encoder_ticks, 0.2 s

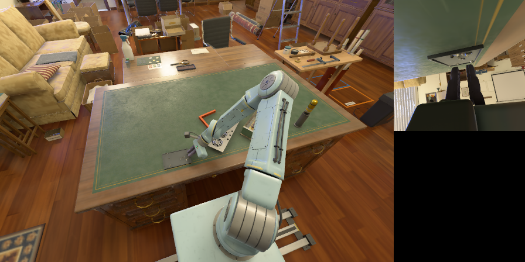R joints 41 64 38 121 24 21 40, 467 57 802, 0 71 -70, -100 1 2, 12. Torso joints 540. Base. Camera 14 161 1523, 62 -20 -76, -30 -95 0
2518,2771,2486,3429,2318,2288,2500,12,540,0,0,2048

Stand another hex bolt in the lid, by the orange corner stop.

2568,2820,2541,3449,2371,2210,2500,12,540,0,0,2048
